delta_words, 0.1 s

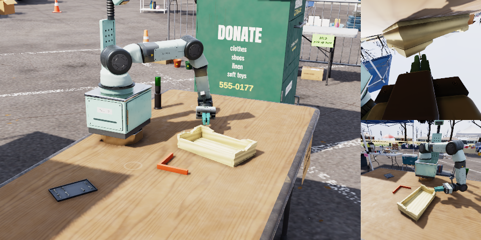R 134 682 1891, -3 10 -99, 100 0 -3, 6. Camera 770, 1 34 94, 100 -2 0

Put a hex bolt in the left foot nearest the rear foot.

R down 2 close 6
